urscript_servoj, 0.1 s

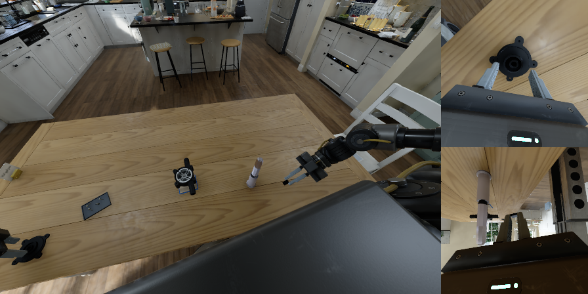R joints 35 92 -72 116 -37 33 10, 277 -385 933, -2 77 -64, -98 -15 -16, 13. L joints 77 64 -118 57 -52 16 36, 436 677 816, 0 0 -100, 80 60 0, 64. Torso joints 798. Base. Camera 121 -26 1487, 59 -22 -78, -35 -94 0
servoj([0.6022, 1.6025, -1.2555, 2.0322, -0.6531, 0.5808, 0.1802]) # right
rq_move(224) # right
servoj([1.3501, 1.1185, -2.0663, 0.9939, -0.9134, 0.2711, 0.6331]) # left
rq_move(106) # left
set_torso([0.798])
set_base([0.000, 0.000, 0.0000])

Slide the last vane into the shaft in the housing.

servoj([0.7230, 1.4845, -1.1264, 2.0666, -0.8998, 0.6198, 0.0798]) # right
rq_move(254) # right
servoj([1.3492, 1.1173, -2.0666, 0.9912, -0.9128, 0.2733, 0.6323]) # left
set_base([0.000, 0.000, -0.0001])
